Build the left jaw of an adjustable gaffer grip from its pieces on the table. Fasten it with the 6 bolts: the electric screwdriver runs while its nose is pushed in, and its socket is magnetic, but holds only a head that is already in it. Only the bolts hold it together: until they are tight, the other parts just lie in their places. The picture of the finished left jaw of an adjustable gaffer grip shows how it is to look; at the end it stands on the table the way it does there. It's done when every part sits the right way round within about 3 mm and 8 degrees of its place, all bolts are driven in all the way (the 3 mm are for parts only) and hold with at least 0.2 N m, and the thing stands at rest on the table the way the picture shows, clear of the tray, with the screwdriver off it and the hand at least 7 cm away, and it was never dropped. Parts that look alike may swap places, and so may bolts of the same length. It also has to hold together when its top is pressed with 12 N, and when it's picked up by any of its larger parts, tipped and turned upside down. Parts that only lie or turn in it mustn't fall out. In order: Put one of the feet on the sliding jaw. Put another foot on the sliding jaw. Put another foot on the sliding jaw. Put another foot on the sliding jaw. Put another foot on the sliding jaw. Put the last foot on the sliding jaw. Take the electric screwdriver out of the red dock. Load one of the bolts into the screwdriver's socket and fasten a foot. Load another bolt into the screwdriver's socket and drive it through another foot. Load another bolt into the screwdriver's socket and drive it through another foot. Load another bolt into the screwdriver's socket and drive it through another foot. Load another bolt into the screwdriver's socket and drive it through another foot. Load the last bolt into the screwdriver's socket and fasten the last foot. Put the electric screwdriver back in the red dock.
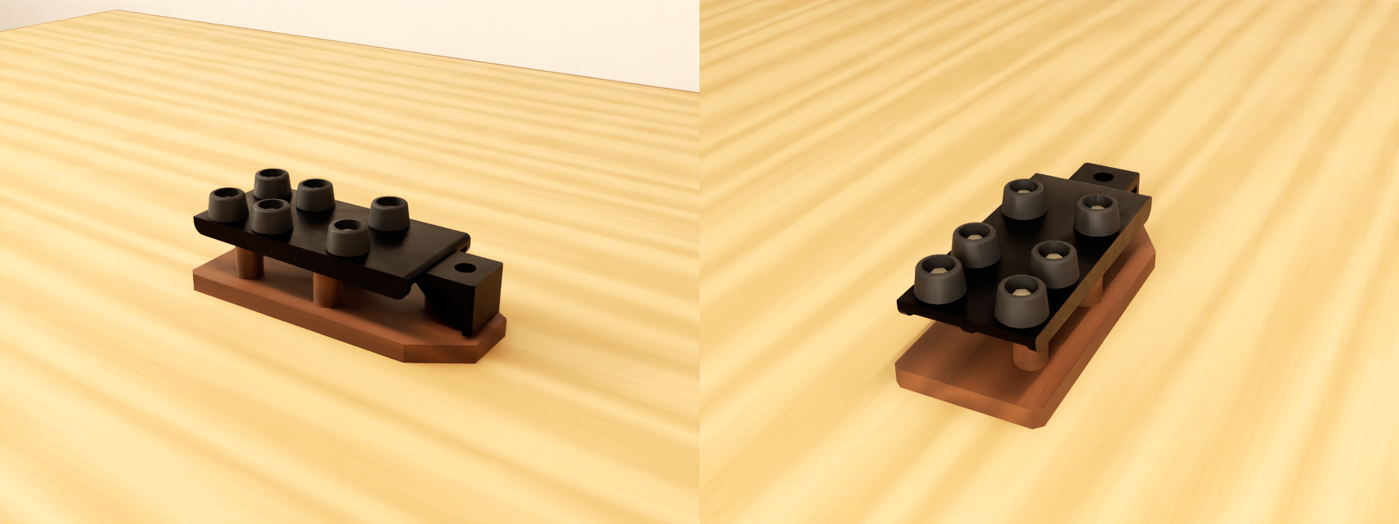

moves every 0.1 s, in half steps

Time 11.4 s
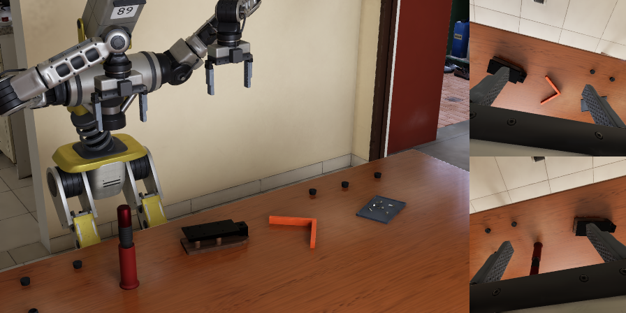C522 R427644655500600500583500556110e363619638 L494637705500600500582500557110e504588776

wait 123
B500500501
R504500501 L501500504 B500500507
R511500504500496500500 L506500511500496500500 B500500517
R521500508500494500500 L510500520500494500500 B500500527
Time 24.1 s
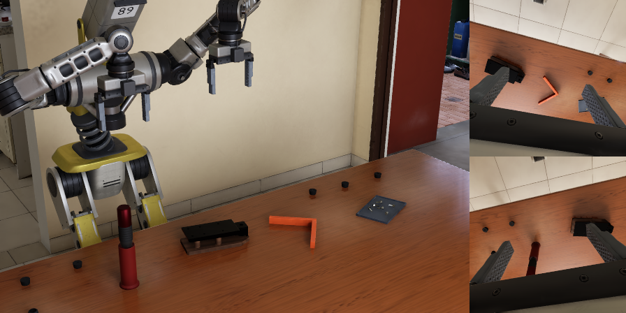C522 R430644656500600500581500559110e367619637 L495637708500600500580500559110e503588780

R526500511500492500500 L513500529500492500500 B500500536
R526500511500492500500 L510500531500492500500 B500500544
R526500511500492500500 L508500530500492500500 B500500553
R524500513500492500500 L507500528500492500500 B500500560
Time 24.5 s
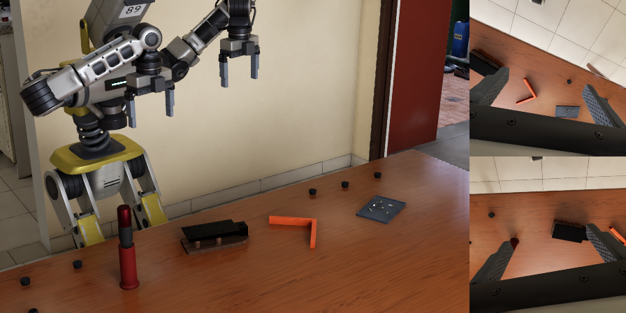C522 R447644664500600500568500573110e387618636 L501637728500600500568500573110e499590800

R522500514500492500500 L505500525500492500500 B500500566
R518500514500494500500 L504500523500494500500 B500500571
R516500513500494500500 L502500521500494500500 B500500576
R512500511 L501500518 B500500579
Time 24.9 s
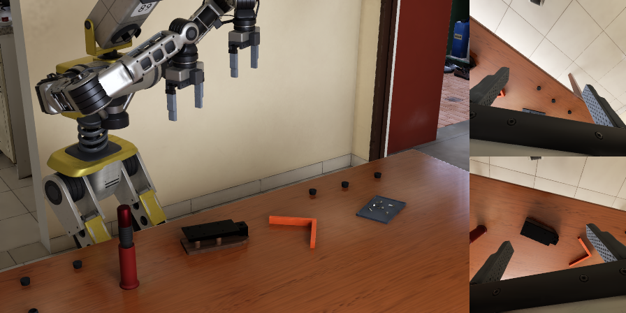C522 R468644680499600500547500589110e416618640 L504637756500600500546500589110e485593825

R508500510498496498500 L499500514502498500500 B500500580
R505500507 L498500510502498500500 B500500580
B500500580
B500500578
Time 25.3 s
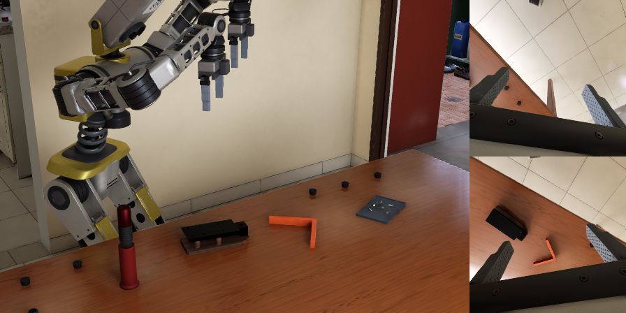C522 R484644702500600500522500598110e443618649 L499637784500600500522500598110e464593846

R498500498 L501500496 B500500575
R497500493500502500500 L502498492500502500500 B500500570
R496500489500504500500 L504498489500504500500 B500500565
R495500485500504500500 L507500485500504500500 B500500559
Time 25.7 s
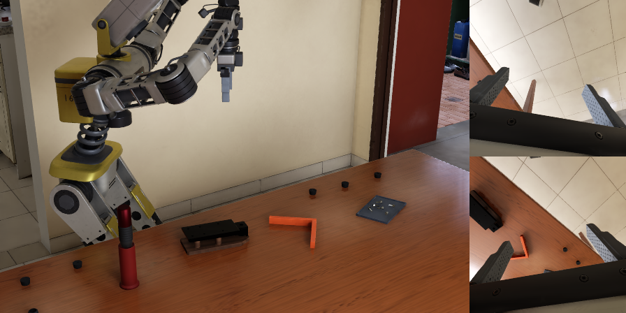C522 R492644720500600500502500600110e464618661 L490637804500600500502500600110e443593857

R494500480500506500500 L510500482500504500500 B500500551
R494500478500506500500 L512500480500506500500 B500500543
R494500477502506500500 L515500476500508500500 B500500534
R493500474500508500500 L515500476500508500500 B500500525
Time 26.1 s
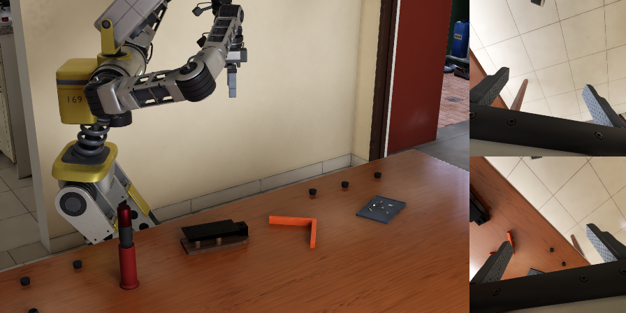C522 R495644729500600500493500600110e474619666 L485637812500600500493500600110e431590859

R494500470500508500500 L517500475500508500500 B500500515
R492500470500508500500 L517500473500508500500 B501500506
R494500470500508502500 L517500473500508500500 B508500501
R496500479500506502500 L514500478500506500500 B521500499
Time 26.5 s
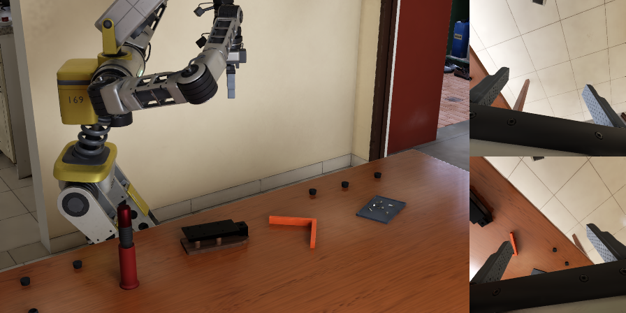C522 R494644725500600500496500600110e475619663 L488637809500600500496500600110e434588856

R500502488500504500500 L512502488500504500500 B535500500
B546500500
B554500501
B560500501
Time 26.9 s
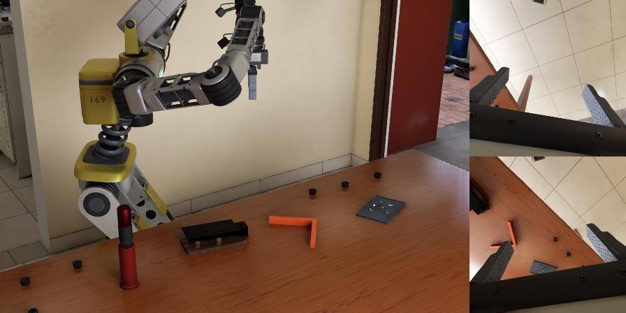C522 R513644724501600500498500600110e493620662 L508637808500600500498500600110e454587855

R502500500500500502500 B562500501
B560500500
B554500500
B546500500
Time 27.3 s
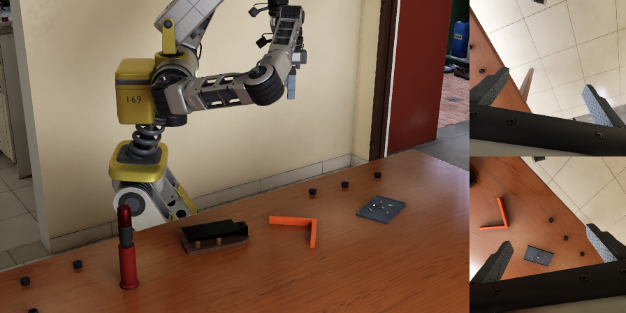C522 R539644725500600500498500600110e519620662 L534637808500600500498500600110e479587855

B535500500
B522500500
L496498499 B509500500
R496498499 L496498497 B501500496
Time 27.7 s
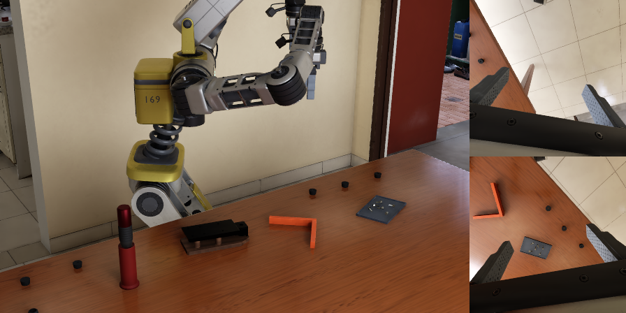C522 R550644725499600500498500600110e530620663 L545637808500600500498500600110e490587856

R495500493500502498500 L502498492500502498500 B498500488
R495500483500506500500 L509500483500506500500 B499500479
R494500477500508500500 L512500478500508500500 B500500470
R493500474500508500500 L513500476500506500500 B501500462
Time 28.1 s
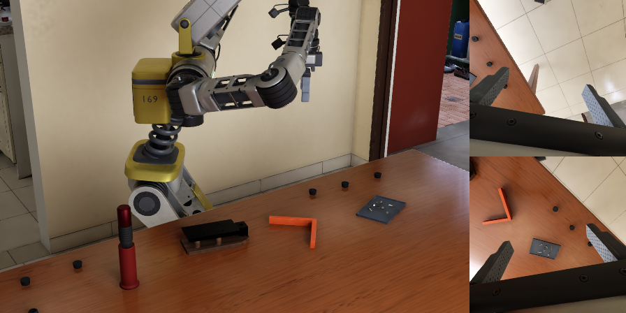C522 R546644716500600500507500600110e522620656 L549637800500600500507500600110e498586851

R488500475500506500500 L511500474500506500500 B501500454
R488500475500506500500 L511500474500508500500 B501500447
R490500478500508500500 L509500475500508500500 B500500441
R490500480500506500500 L507500477500506500500 B500500435
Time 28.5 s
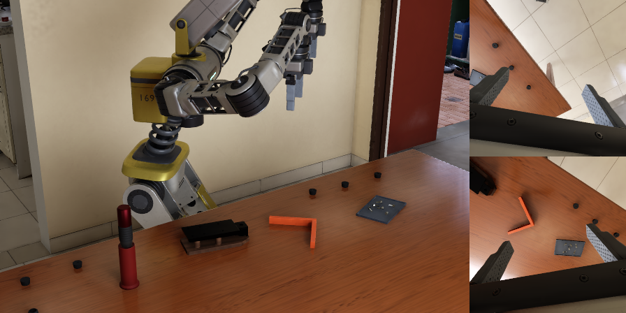C522 R537644697500600500528500596110e503621642 L557637779500600500528500596110e515585838

R487500483500506500500e483496484 L504500478500506500500 B500500430
R489500486500506500500 L504500480500506500500e511502488 B500500426
R490500488500504500500 L501500484 B500500422
R490500490 L500500488500502500500 B500500420
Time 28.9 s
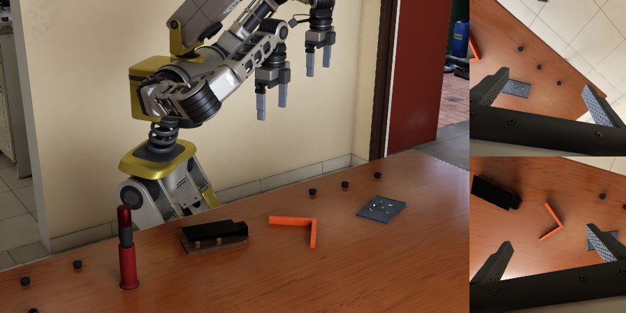C522 R520644677500600500552500585110e474621631 L560637751500600501551500586110e534585818

R491498494500502500500 L500500488498504498500 B500500418
R494500497 L500500492e509506496 B500500418
R496500497500502500500 B500500418
R500500500 B500500420
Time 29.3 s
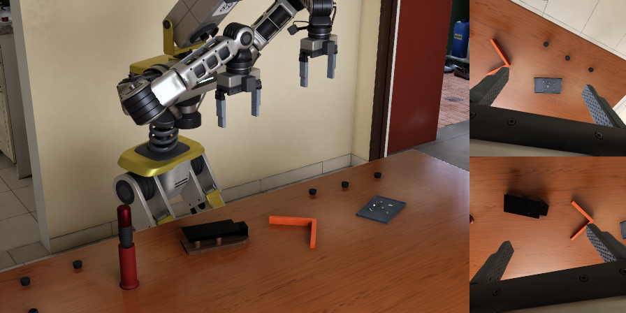C522 R498644662500600500572500569110e442621630 L556637723501600500572500569110e549585794

L500500502 B500500422
R506500503500498500500 L501500506500498500500 B500500426
R509500504 L504500509 B500500430
R511500504500496500500 L506500511500496500500 B500500435
